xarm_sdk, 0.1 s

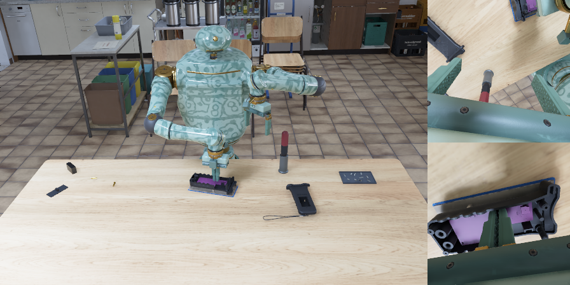R 459 17 46, 1 -1 -100, 23 97 -1, 3. L 440 200 292, 0 0 -100, -73 -68 0, 110. Base. Camera 1987 142 1078, -87 -7 -48, -6 100 -4
right.set_servo_cartesian([459.2, 17.0, 46.1, -179.5, 0.8, 166.7])
right.set_gripper_position(24)
left.set_servo_cartesian([440.2, 199.5, 291.6, -179.9, -0.1, -46.8])
left.set_gripper_position(850)
base.move(0.0, 0.0, 0.0)

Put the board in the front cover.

right.set_servo_cartesian([462.1, 14.6, 44.6, -179.6, 1.2, 166.8])
right.set_gripper_position(0)
left.set_servo_cartesian([440.8, 199.7, 291.3, -179.9, -0.1, -46.8])
base.move(0.1, 0.0, 0.0)
